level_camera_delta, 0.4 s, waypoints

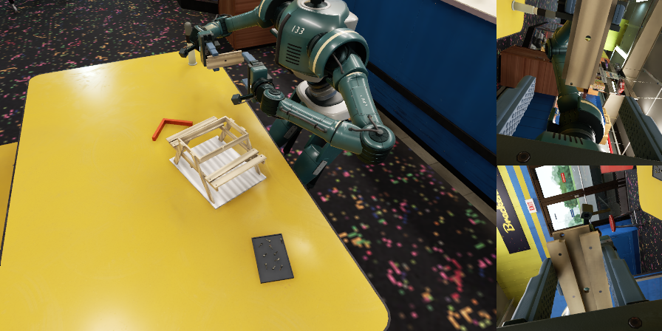R -112 538 1048, 36 1 -93, 0 100 1, 44. L -7 538 996, -37 0 93, 1 -100 1, 84. Base. Camera 885, 0 70 71, 100 0 0

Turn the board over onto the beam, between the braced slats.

R500500498500500500490 L498500500500500500500 B500499499
